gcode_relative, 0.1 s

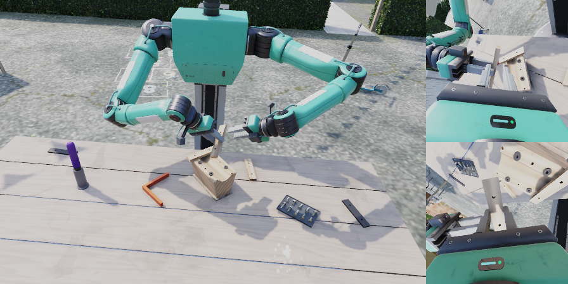R 510 71 1013, -23 64 -73, -44 -74 -51, 29. L 504 134 1045, -37 -79 -49, -27 60 -75, 28. Base. Camera 1412 95 1659, -81 -4 -59, -7 100 4

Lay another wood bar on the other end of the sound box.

T1 G91 G1 X-0.9 Y-1.0 Z-1.2 A1.7 B1.3 C-6.0 S0.1
T2 G91 G1 X-1.8 Y10.8 Z-2.1 A1.6 B-3.1 C-2.2 S27.9
